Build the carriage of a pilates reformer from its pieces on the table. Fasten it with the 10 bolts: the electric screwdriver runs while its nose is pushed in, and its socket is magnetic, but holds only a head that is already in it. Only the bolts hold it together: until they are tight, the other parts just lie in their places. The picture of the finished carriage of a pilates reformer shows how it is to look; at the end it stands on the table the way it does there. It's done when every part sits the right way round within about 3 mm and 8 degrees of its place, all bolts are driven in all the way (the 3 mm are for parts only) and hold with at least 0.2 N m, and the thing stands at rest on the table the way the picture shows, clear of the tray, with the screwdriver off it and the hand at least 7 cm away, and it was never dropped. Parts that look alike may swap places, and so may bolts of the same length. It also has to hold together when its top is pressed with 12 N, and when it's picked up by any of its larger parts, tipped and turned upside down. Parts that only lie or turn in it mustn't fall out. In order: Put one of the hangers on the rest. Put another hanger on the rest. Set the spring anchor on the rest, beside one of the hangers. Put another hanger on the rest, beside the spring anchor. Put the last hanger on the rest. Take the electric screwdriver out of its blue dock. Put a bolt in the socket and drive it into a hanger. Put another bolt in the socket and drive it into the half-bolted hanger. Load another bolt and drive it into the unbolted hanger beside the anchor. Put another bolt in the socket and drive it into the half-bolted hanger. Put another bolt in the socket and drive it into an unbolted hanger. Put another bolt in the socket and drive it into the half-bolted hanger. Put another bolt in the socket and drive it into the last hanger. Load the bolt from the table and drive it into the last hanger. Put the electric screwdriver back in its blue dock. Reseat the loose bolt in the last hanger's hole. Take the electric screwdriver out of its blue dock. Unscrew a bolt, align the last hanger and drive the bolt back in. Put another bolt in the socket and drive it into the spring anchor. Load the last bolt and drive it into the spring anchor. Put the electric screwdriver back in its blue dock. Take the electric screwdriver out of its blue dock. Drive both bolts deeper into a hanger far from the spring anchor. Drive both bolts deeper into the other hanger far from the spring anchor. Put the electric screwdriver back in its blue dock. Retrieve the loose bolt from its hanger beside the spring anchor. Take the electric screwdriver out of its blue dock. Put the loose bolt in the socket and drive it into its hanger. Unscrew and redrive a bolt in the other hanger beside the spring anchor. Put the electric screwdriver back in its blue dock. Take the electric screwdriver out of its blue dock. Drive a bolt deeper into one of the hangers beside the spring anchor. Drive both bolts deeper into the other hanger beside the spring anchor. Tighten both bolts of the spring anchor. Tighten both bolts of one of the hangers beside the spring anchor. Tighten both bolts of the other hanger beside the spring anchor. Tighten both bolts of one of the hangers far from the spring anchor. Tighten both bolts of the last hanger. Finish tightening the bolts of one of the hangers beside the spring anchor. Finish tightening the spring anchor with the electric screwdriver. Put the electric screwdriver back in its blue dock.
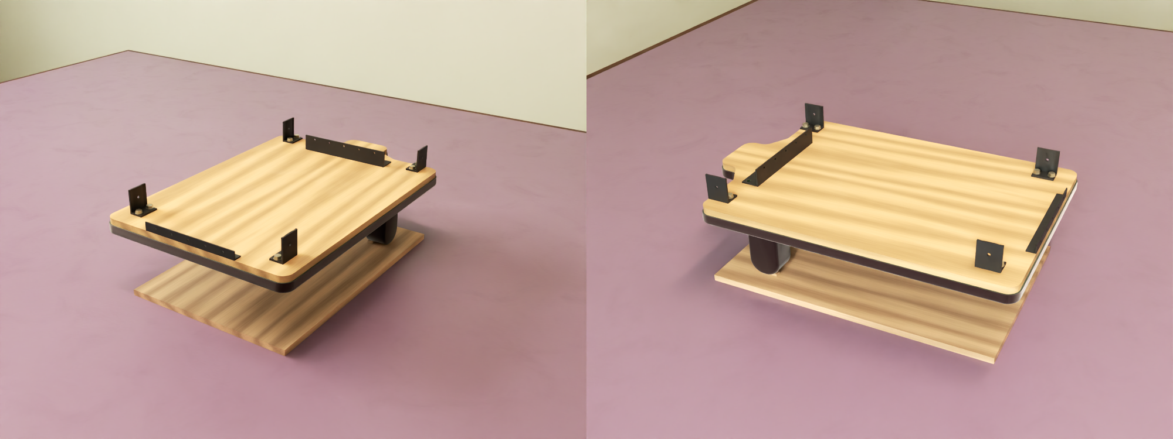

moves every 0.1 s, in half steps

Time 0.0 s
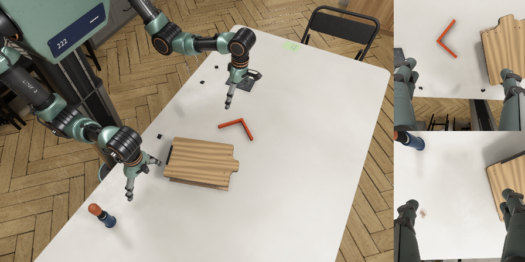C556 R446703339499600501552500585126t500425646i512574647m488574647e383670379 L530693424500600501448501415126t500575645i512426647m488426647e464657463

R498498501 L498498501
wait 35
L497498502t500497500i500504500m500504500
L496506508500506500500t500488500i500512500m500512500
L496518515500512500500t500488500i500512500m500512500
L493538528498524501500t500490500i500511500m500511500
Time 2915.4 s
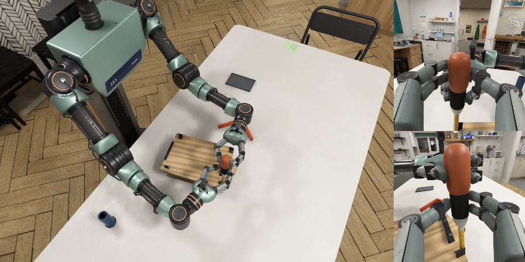C556 R515721355566506575575499434022t500480645i512520647m488520646e416709363 L517710358464494407407499536028t500522645i512478646m488477646e478707465

hold
R498496501500498500500t500516494i500486495m500485495 L496494505500496500500
R498496501500490500500t500501500i500499500m500499500 L495494506500490500500
R498494501499488498500t500499500i500501500m500501500 L495494506497488500500
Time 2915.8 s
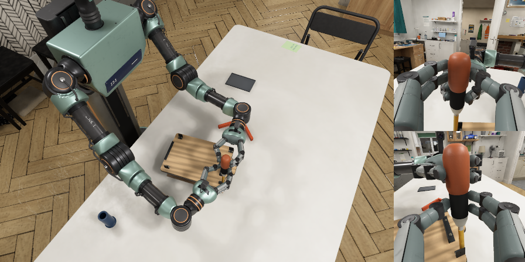C556 R515721355563506578578499437025t500478645i512520647m488520647e418707362 L517710358468494405405499532028t500522644i512477647m488477646e475709465

Rt500498500i500503500m500503500 Lm500527489
R498494504t500498499i500504500m500504500 L498492504
Rt500493500i500508500m500508500 L498492504500500500500t500469484
R496494505t500491500i500508500 L498492504
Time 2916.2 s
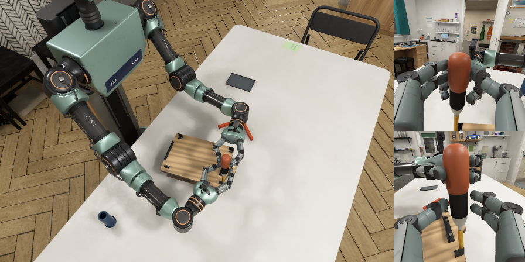C556 R515721355562506578579498438036t500473645i512526647m488526647e420704361 L517709358470494405405499530028t500522644i512477647m488477646e473711466

Rt500494500 L498492504
R496494505m500503500 L498490504
R498492504
L497494502i500528488
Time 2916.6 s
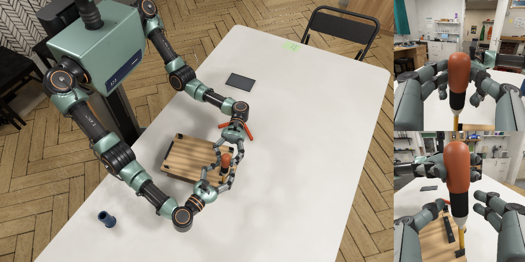C556 R515720355562506578579498438044t500469645i512530647m488530647e419705362 L517708359470494405405499530028t500522644i512477647m488477646e473711466

R500492503 L498492501
R498490504500502500500 L500490503500502500500
R498490504500504500500 L500488503500504500500
R496492505500508500500 L501490504500508500500
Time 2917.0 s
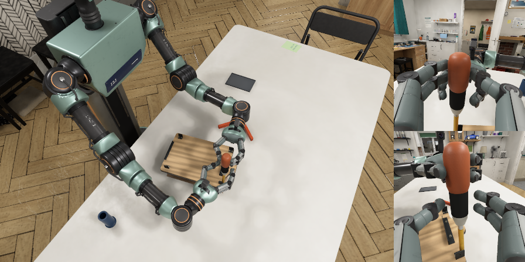C556 R515719355563506577577498437044t500469645i512530647m488530647e419706362 L517707358468494405405499532028t500522644i512477646m488477646e474710465

R496492505500508500500 L500490503500508500500t500469485
R495492504500508500500 L501492504500506500500
hold
hold
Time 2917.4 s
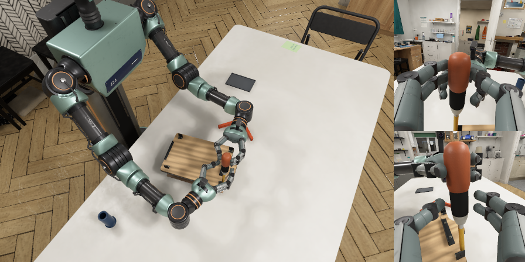C556 R515719355567506574575498433044t500469645i512530647m488530647e415710363 L517706359464494407407499536028t500522644i512477646m488477646e477708465

hold
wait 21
Lm500527488
hold
hold
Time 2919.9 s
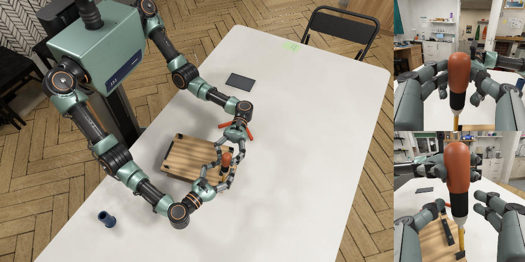C556 R515719355567506574575498433044t500469645i512530647m488530647e415710363 L517706359465494407407499536028t500522644i512478646m488477646e477708465

Lm500527489
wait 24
Lm500527488
hold
R498494504t500494501i500506500m500506500 L497494502
R498490504 L498490504
R498484504t500495500 L500482503
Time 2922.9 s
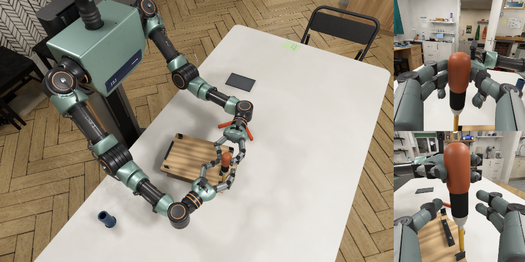C556 R515718355567506574575498433054t500464646i512535647m488534647e415710363 L517706359465494407407499536028t500522644i512478646m488477646e477708465

R498472504 L498472501
R498462504 L498462501
R497458502 L497458502
R497464502 L497464502
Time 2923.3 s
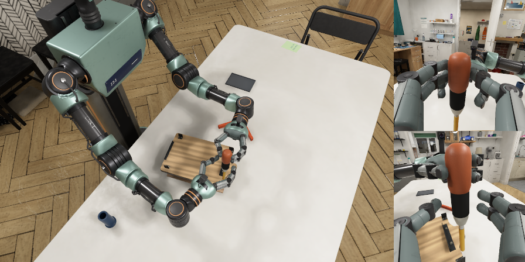C556 R515711355567506574575498433056t500463645i512536647m488536647e414710363 L517699358465494407407499536028t500522644i512478646m488477646e477707464

R498474504 L497472502
R498484504 L498482504
L498490504t500470486
hold
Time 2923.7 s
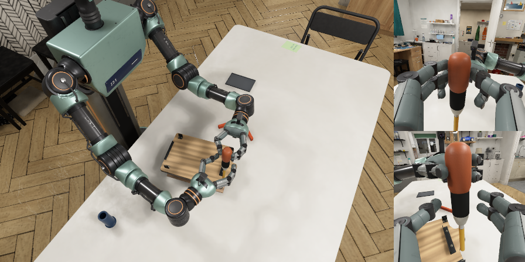C556 R515709355567506574575498433056t500463645i512536647m488536647e414710362 L517696358465494407407499536028t500522645i512478646m488478646e477707464

R498496504 Li500528488
hold
Lt500469485
B500496500
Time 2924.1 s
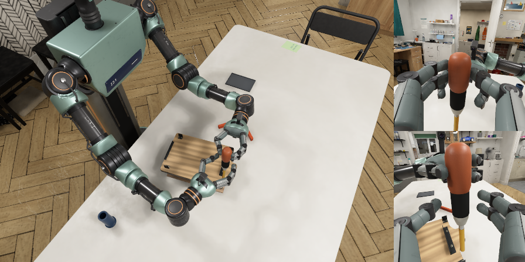C556 R515708355567506574575498433056t500463645i512536647m488536647e414710362 L517696358465494407407499536028t500522645i512478646m488478645e477707464

L498496504 B500485500
B499469500
B499457500
R490498490 B499454500
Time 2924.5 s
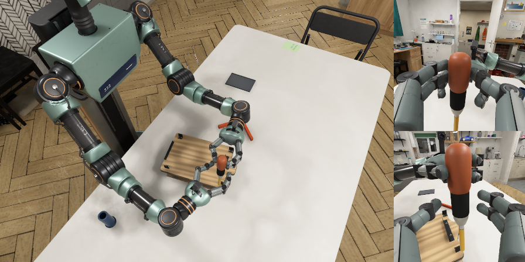C556 R508708345567506574575498433056t500463645i512536647m488536647e409710353 L511696348465494407407499536028t500522645i512478646m488478645e471707455

L490496493 B499464500
B499481500
hold
hold
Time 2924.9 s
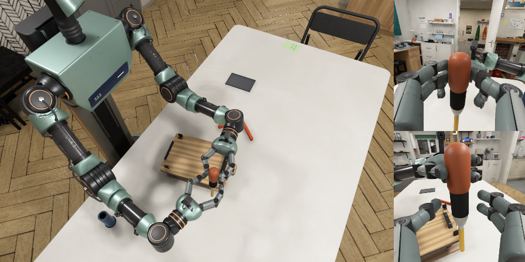C556 R504708338566506574575498433056t500463645i512536647m488536647e403710345 L506696341465494407406499535028t500522645i512478646m488478645e466707447

hold
hold
hold
hold
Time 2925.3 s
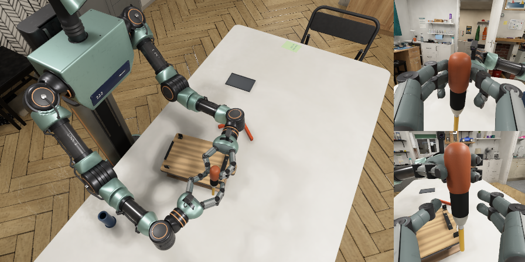C556 R504708338567505574575498433056t500463645i512536647m488536647e404710345 L506696341465494407407499536028t500522645i512478646m488478645e466707447

hold
hold
hold
hold
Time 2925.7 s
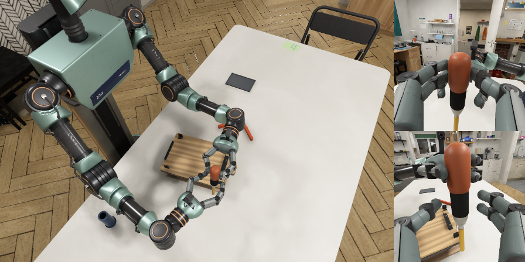C556 R504708338567506574575498433056t500463645i512536647m488536647e404710345 L507696342465494407407499535028t500522645i512478646m488478645e466707447

hold
R500498507 L500498507
R507500520 L507500517502500499500
R517504537502500499500 L519506533
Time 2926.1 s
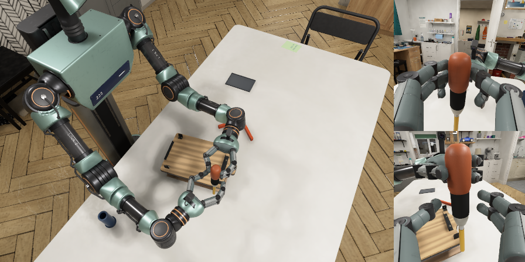C556 R505709340566505575575498434056t500463645i512536647m488536647e404710346 L508697343465495407406499535028t500522645i512478646m488478645e467707448

R530510555503500498500 L529510553503500498500
R538516564506500498500 L535516564505500496500
R536518563 L532516561505500496500
R527516550503500498500 L524516547504500499500
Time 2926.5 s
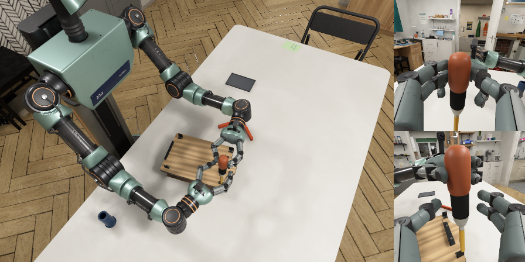C556 R513712352566502575575500434056t500463645i512536647m488536647e408713353 L515701354465499406406499535028t500522645i512478646m488478645e470710454

R514512529 L513512528
R505508514 L502504513502502499500
L499500506
hold
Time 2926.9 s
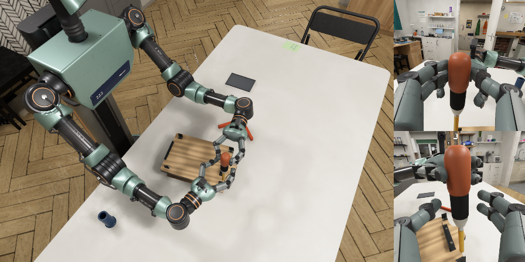C556 R514714354566501575575499434056t500463645i512536647m488536647e409713356 L516702357464500407407499536028t500522645i512478646m488478645e472710456

hold
L497496502
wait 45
Rt500501500i500499500m500499500
R498502501t500505500i500495500m500495500 L498502501
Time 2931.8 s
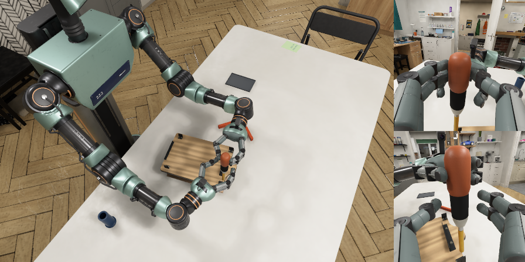C556 R514714354566501575575499434055t500463645i512536647m488535647e409713356 L516702357464500407407499536028t500522645i512478646m488478645e472710456

R497510500 L497510500
R497516500t500505500i500495500m500495500 L497516500
R497520502503500500500t500504499i500496499m500496499 L497518500
R498516504t500511498i500492498m500492498 L498514501
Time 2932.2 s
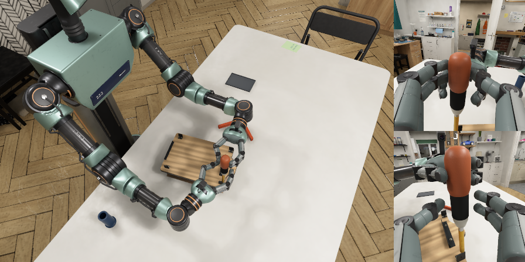C556 R514718354566500575575500434043t500469645i512530646m488530646e410713355 L516706356464500407407499536028t500522645i512478646m488478645e472710456

Rt500501500i500499500m500499500
Rt500498501m500502501
Ri500503501 L497496502
hold
hold
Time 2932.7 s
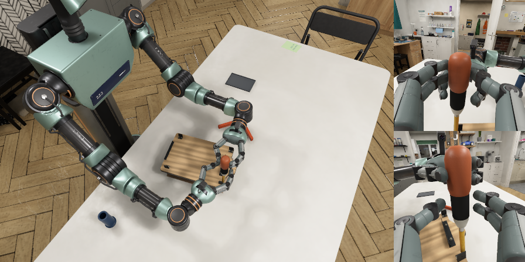C556 R514719354566500575575500434043t500469646i512529647m488530647e410713356 L516707356464500407407499536028t500522645i512478646m488478645e472710456

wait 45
R496498501
R494500499 L497498500
R496500498 L496500498
R497500500 L496500498
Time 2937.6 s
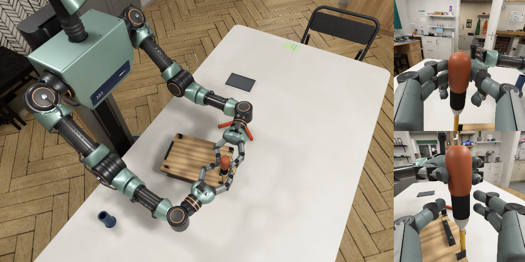C556 R514719354566500575575500434043t500469646i512529647m488530647e410713355 L516707356464500407407499536028t500522645i512478646m488478645e472710456

R497500500
R497504502 L497500502
R497504502 L497500502
R498504501t500502500i500498500m500498500 L498502504
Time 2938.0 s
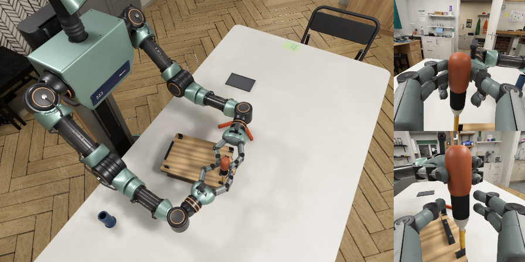C556 R514720354566500575575500434043t500469646i512529647m488530647e410713355 L516708355464500407407499536028t500522645i512478646m488478645e472710456

R498504501t500505500i500495500m500494500 L498502504
hold
Rt500505500i500495500m500494500 L497500502
Rt500505500i500495500m500494500
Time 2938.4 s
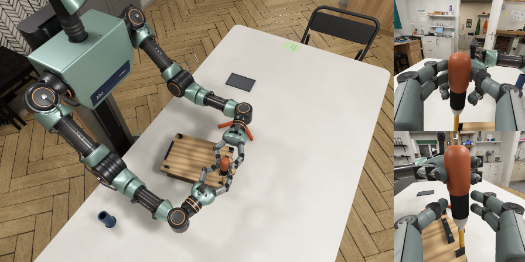C556 R514721353566500575575500434033t500474645i512525647m488524647e410712355 L516709356464500407407499536028t500522645i512478646m488478645e472710456

Rt500505500i500495500m500494500
R497498502t500505500i500495500m500494500
Rt500505500i500499500m500499500
Rt500509497i500493498m500492497
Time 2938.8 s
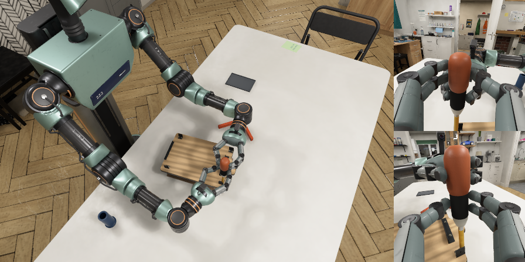C556 R514721353566500575575500434026t500478646i512522647m488521648e410712355 L516709356464500407407499536028t500522645i512478646m488478645e472710456

Rt500521491i500483494m500482493
Rt500532483i500474489m500472488
Rt500532482i500473488m500472487
Rt500532482i500473488m500471487
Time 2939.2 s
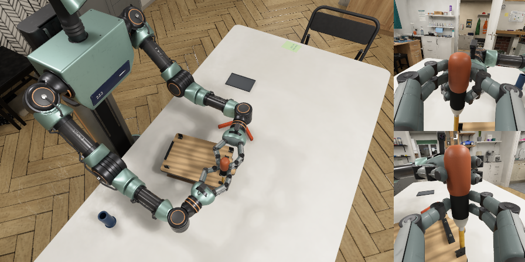C556 R514721354566500575575500434023t500481645i512520646m488520647e410712355 L516709356464500407407499536028t500522645i512478646m488478645e472710456

hold
hold
hold
hold
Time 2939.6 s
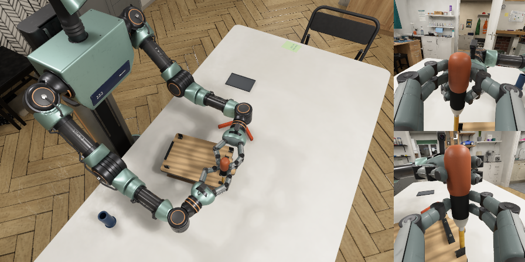C556 R514721354566500575575500434023t500481645i512520646m488520647e410712355 L516709356464500407407499536028t500522645i512478646m488478645e472710456

hold
R497498502
hold
hold
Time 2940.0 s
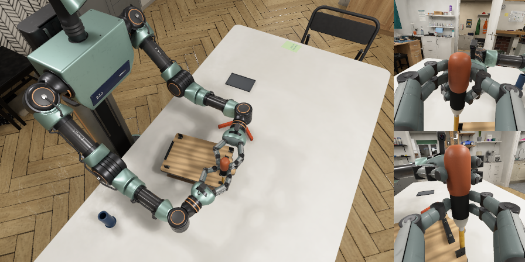C556 R514721354566500575575500434023t500481645i512520646m488520647e410712355 L516709356464500407407499536028t500522645i512478646m488478645e472710456

Rt500531483
hold
hold
hold
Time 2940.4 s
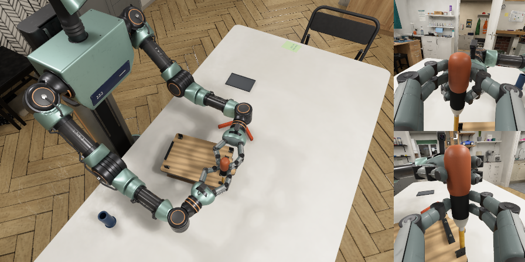C556 R514721354566500575575500434023t500481645i512520646m488520647e410712355 L516709356464500407407499536028t500522645i512478646m488478645e472710456

hold
hold
hold
hold
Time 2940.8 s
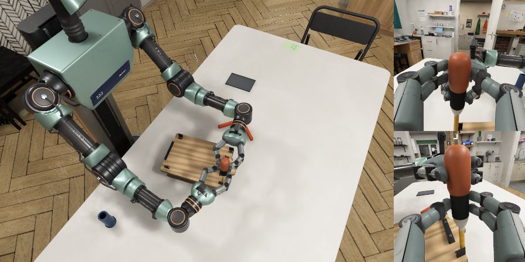C556 R514721354566500575575500434023t500481645i512520646m488520647e410712355 L516709356464500407407499536028t500522645i512478646m488478645e472710456

hold
hold
hold
hold
